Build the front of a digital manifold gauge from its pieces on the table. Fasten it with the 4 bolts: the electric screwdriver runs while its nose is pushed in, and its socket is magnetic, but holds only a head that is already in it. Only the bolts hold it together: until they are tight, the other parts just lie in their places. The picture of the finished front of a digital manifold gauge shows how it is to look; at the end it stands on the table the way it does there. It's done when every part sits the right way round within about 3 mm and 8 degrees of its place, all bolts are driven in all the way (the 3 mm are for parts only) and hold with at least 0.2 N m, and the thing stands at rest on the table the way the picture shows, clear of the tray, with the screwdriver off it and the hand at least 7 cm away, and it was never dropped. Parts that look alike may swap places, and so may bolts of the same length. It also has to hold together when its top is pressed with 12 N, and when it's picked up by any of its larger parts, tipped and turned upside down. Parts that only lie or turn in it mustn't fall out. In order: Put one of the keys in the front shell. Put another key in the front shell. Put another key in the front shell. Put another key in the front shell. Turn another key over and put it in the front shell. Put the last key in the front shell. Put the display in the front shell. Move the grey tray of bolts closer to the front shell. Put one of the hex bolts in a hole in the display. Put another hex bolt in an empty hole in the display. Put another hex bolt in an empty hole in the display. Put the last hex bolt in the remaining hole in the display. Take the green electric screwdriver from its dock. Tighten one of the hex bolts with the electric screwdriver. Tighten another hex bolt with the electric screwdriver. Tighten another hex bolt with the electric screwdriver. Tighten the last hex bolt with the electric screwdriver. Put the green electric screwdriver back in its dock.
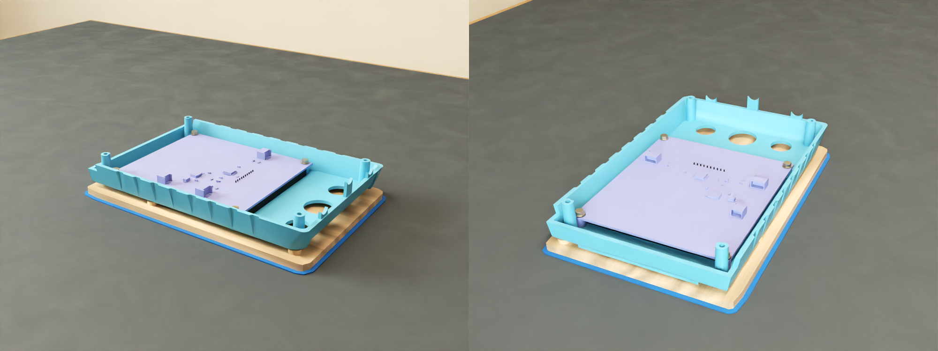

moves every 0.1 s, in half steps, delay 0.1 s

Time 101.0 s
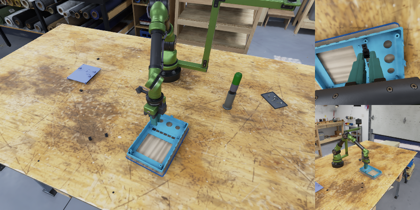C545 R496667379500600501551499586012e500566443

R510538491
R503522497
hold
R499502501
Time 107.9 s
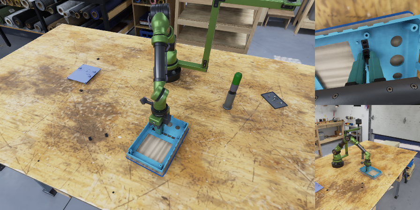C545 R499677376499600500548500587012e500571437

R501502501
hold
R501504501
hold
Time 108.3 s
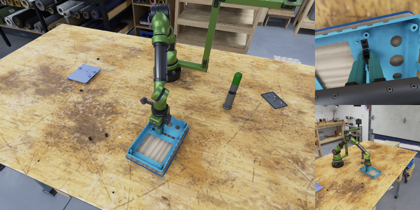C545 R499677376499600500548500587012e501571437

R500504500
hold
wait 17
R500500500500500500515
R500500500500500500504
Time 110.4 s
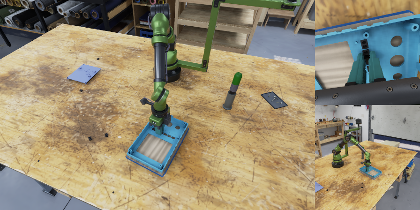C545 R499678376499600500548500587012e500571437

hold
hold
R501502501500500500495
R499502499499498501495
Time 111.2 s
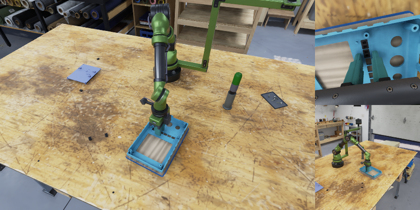C545 R499678376499600500548500588022e500571437

hold
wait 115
R499498499
R499488499
R490474498500504500507
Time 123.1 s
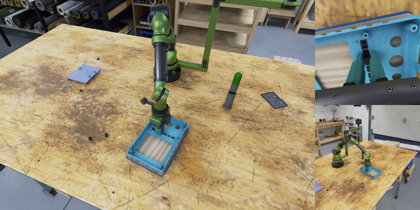C545 R499677377499600500548500588016e500571437

R469462498500512500500
R441458496500520500500
R414470491500526500500
R399484488500530500500
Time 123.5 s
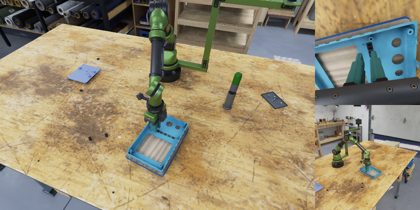C545 R492671376499600500555500584021e499569440

R393494494500534500500
R394498495500534500500
R393500494500534500500
R394502492500534500500
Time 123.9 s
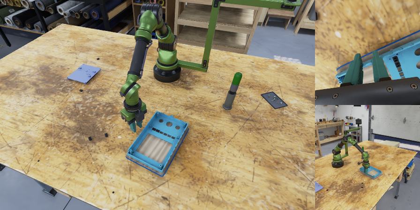C545 R470668374499600501573500568023e491572439

R396504491500534500500
R400510490500532500500
R410522492499530501500
R431530494499524501500
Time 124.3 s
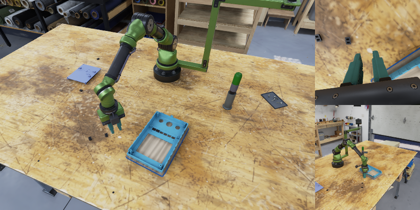C545 R446670372500600501589499546023e479583434

R462532496
R487526498500504500500
R499514499
hold
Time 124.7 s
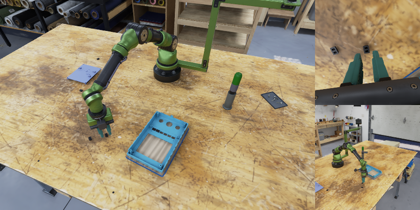C545 R439676372500600501592499538023e476588432

hold
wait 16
R500502500
R500506500
R499512499
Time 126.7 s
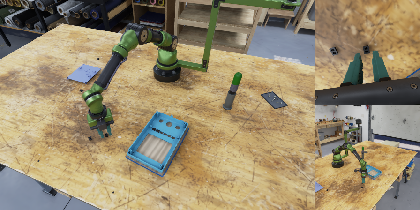C545 R439676372500600501592500538023e476588432

R499516499
R499518499
R501516499
R501512499
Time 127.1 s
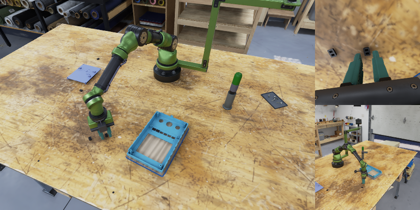C545 R438679371500600501592500538023e476590431

hold
hold
R500500500497500500495
hold
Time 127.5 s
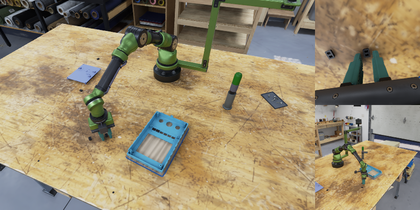C545 R439681371500600501592500538023e476590431

R500498500500500500500
R500498500500500500495
hold
R500500500500500500495
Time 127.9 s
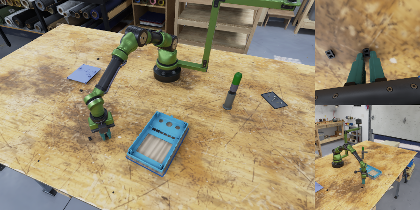C545 R439680371500600500592500538014e476590431

hold
hold
hold
R500500500500500500496
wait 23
R500494500
R500482500
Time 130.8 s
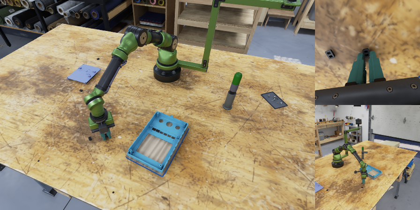C545 R439680371500600500592500538012e476590431

R510464499500510500500
R524450497500526500500
R544454498501544499500e544466501
R558470499501560499500
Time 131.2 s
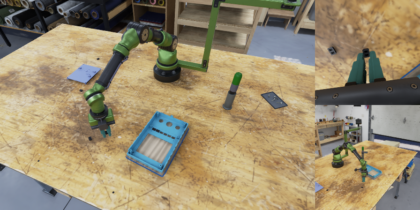C545 R442672371500600500596500526012e481584433

R569484500500568500500
R571492501500570500500
R574494502501572499500
R572496500501572499500
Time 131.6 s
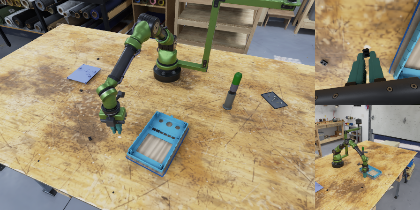C545 R455669371500600500599500484012e490579433

R572496500500572500500
R571496501500572500500
R572498500500572500500
R575500497500572500500
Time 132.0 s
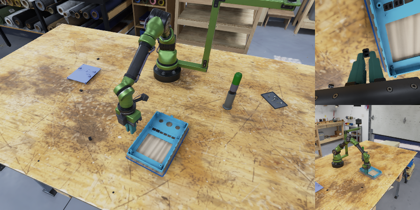C545 R472668371500600500573500431012e504574433

R575502495501570499500
R574504496501570499500
R575506497500572500500
R577506499500572500500
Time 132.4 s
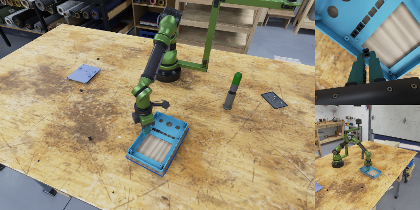C545 R488669370500600501529501404012e515574433

R575506497500572500500
R572508497500572500500
R567510497500568500500
R560512498500560500500
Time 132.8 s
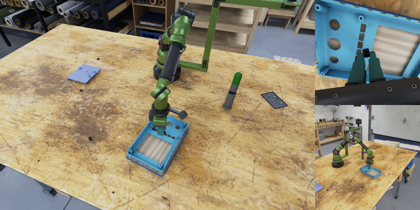C545 R504670370500600500477500403012e526575434

R543518500500542500500
R521524500500522500500
R504518499
R501508499
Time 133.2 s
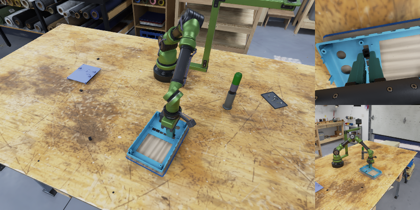C545 R511674370500600501453500412012e531577434

hold
R500500500
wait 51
R500506500499502501500
R499512501497502503500
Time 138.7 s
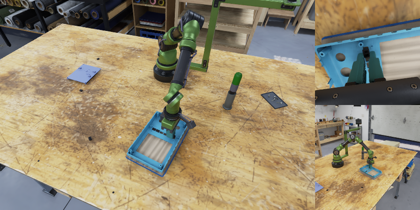C545 R511675369500600500453500412012e531578433

R500512503
R500506500499500501500
hold
R499500499
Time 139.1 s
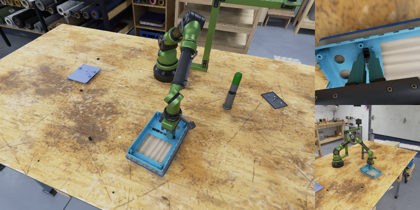C545 R511677370499600499452499412012e532578433

R499500499
R500502497
R501502499
R501504501
hold
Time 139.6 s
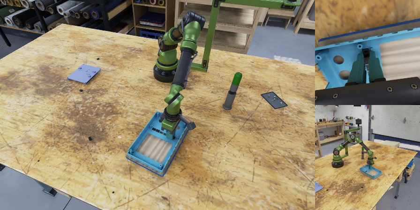C545 R511677369499600499452498412012e532579433

R500506503
hold
hold
R500508503
hold
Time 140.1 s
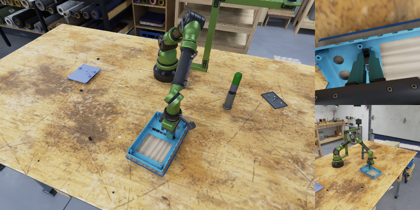C545 R511677369499600498452498412012e532578433

hold
hold
hold
hold
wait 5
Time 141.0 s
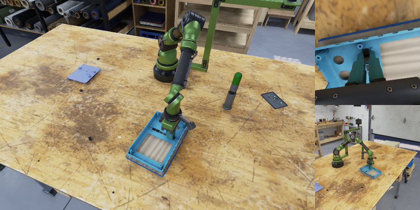C545 R511677369499600498452498412012e532578433

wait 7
R501504501
R501500501
R500498503
hold
R500500500
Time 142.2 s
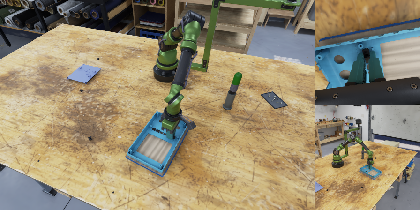C545 R511677370499600499452498412012e532578433

hold
R500502500
R501502501
hold
R499502501
hold
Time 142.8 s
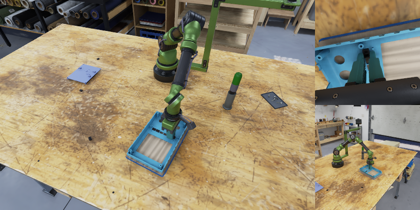C545 R511677370498600499452498412012e532578433

hold
R500502500
hold
hold
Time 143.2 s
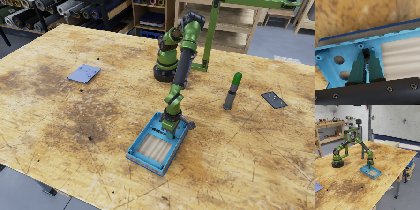C545 R511677370499600499452498412012e532578433

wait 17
R500500500500500500514
R500500500500500500504
hold
hold
hold
hold
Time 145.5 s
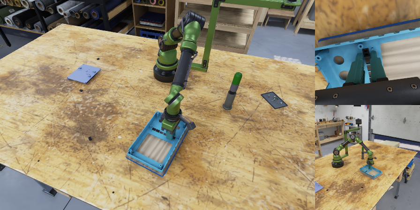C545 R511677370499600499452498413016e532579433

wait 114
R500498500
R500488500
R494476500500494500507
R475464498500478500500
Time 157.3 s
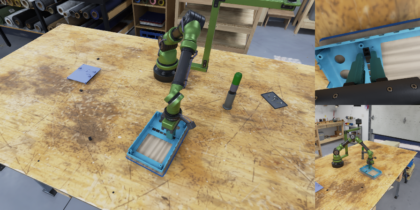C545 R511676370499600499452498412016e532578434

R451460498500460500500
R434468497500446500500
R425482497500436500500
R419492497500434500500
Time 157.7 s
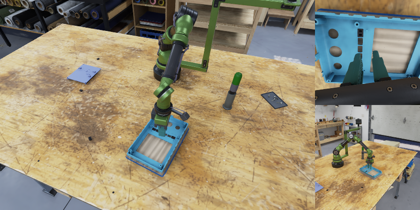C545 R500669369499600498482498402023e525574435

R419494497500434500500
R422494497500432500500
R422496497501432501500
R421498498501432501500
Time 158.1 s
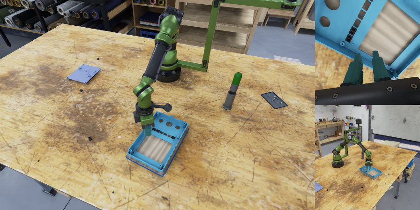C545 R483667369500600498531498405023e512574433

R419498497501434499500
R419498497500434500500
R419498497500432500500
R419500497501432501500
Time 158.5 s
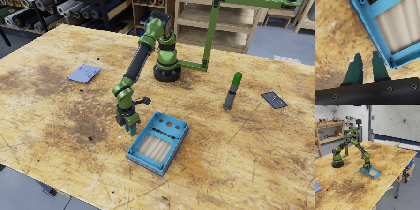C545 R466667368501600499572499430023e499577432

R419502497501432501500
R421504498500432500500
R421506498499434501500
R421506498499434501500
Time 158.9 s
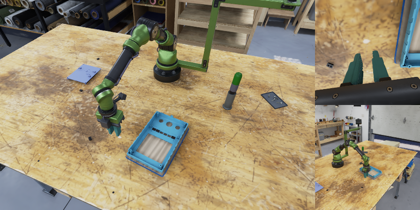C545 R449667368501600500596499473023e487583431

R419508497500432500500
R417508496500432500500
R419510497499434501500
R428520497499440501500
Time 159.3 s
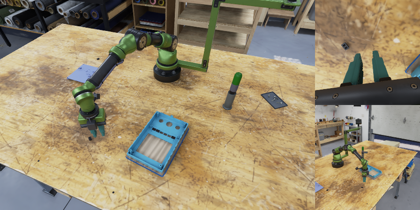C545 R432669367501600500598499522023e475593430

R441530499500450503500
R465532499500470503500
R486526499500488500500
R497514497500496500500
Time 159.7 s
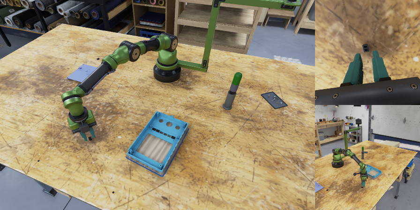C545 R421675367500600500587500549023e467606429

hold
hold
hold
hold
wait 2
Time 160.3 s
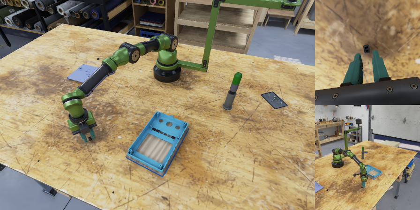C545 R421676367500600500586500550023e467607429

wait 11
R500502500
R500506500
R501510501
R501514501
R499516501
R499516501
